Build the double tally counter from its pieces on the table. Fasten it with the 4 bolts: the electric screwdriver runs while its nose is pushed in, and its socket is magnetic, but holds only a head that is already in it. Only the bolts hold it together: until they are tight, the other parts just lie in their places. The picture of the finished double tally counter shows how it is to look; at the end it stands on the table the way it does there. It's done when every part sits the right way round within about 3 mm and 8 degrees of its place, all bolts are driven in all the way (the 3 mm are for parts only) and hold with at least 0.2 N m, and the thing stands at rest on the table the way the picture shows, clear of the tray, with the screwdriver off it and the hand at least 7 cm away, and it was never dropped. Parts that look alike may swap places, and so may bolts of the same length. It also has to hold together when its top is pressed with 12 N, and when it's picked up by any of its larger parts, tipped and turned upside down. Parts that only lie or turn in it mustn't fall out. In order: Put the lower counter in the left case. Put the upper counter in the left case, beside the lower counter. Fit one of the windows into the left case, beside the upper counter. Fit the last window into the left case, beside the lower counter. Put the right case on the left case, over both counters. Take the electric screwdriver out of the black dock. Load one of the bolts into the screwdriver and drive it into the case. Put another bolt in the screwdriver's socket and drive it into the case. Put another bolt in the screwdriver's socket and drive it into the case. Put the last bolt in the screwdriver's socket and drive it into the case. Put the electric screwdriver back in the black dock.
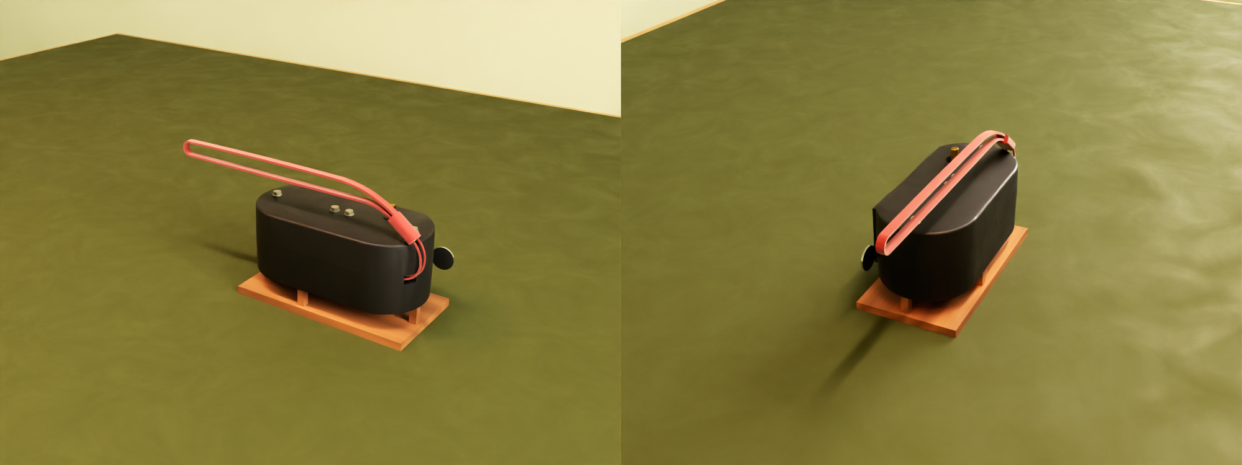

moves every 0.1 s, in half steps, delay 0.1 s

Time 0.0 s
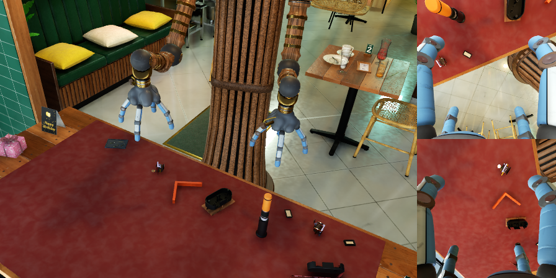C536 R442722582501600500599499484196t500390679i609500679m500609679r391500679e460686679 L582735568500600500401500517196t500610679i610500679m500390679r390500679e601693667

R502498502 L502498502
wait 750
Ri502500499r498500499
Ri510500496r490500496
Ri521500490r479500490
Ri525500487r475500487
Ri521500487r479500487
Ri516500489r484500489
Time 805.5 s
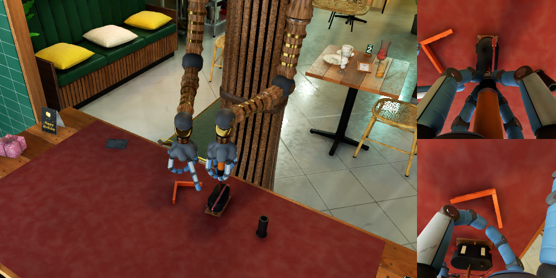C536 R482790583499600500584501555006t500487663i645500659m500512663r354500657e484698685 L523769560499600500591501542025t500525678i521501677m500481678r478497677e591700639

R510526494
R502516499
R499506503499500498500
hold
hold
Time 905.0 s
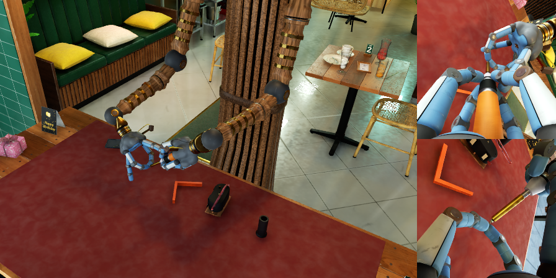C536 R443776572560563450451479415000t500492662i636500666m500507662r364500665e465694682 L465754562434567535433427515025t500525679i521501677m499481678r478497677e581695615

hold
R503498501
R504498500
hold
hold
hold
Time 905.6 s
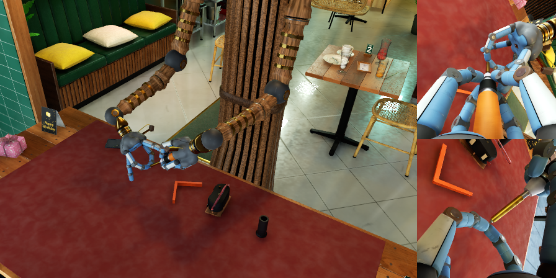C536 R444776572560563450451479415000t500492662i636500666m500507662r364500665e466694682 L465754562434567535433427515025t500525679i521501677m499481678r478497677e581695615

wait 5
R503496501
hold
R504496502
R504496502
hold
R503496501
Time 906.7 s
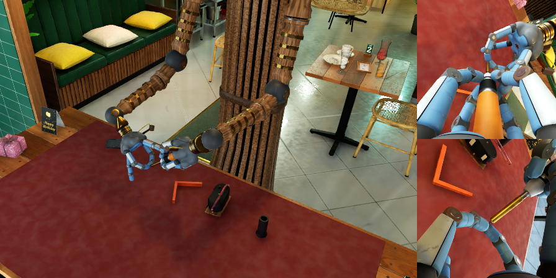C536 R444775572560563450451479415000t500492662i636500666m500507663r364500665e466694682 L465754562434567535433427515025t500525679i521501677m499481678r478497677e581695615

hold
Lr535505476
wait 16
Rm501499499
hold
L503496501500502500500
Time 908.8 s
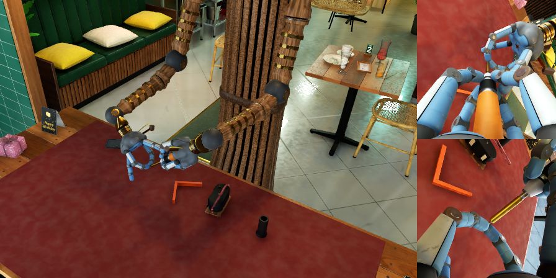C536 R444775572560563450451479415000t500492662i636500666m500507663r364500665e466694682 L465754562434567534433427515025t500525679i521501677m499481678r478497677e581695615

hold
hold
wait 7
Rm500499500
hold
hold
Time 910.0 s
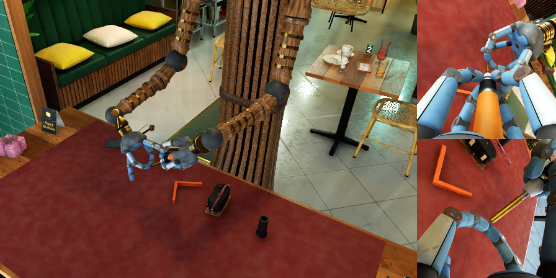C536 R444775572560563450451479415000t500492662i636500666m500507663r364500665e466694682 L465754561435567535433427516025t500525679i521501677m499481678r478497677e581695614

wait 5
Rm499499499
hold
hold
hold
hold
R503500501
Rt500501500m500500499
Rt500499500m500501500 Li467500477
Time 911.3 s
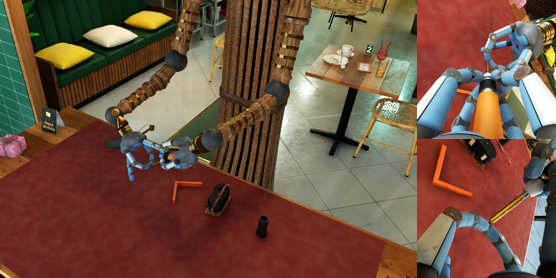C536 R444775572560563450451479415000t500492662i636500666m499507663r364500665e466694682 L465754561435567535433427516025t500525679i521501677m499481678r478497677e581695614

Rt500498500m500502500
Rt500497500m500502500
Rt500497500m500503500
Rt500494500i502500499m500507500r498500499
Rt500493500i506500496r494500496
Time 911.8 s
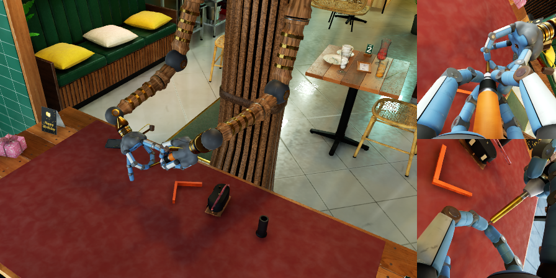C536 R444775572560563450451479415001t500489662i636500666m499509662r364500665e466694682 L465754561435567535433427516025t500525679i521501677m499481678r478497677e581695614

Rt500495501i507500494r493500495
Rt500499501i506500495r494500495
R502496503i505500496
R498494513t500501500r498500498
R493488523r498500498
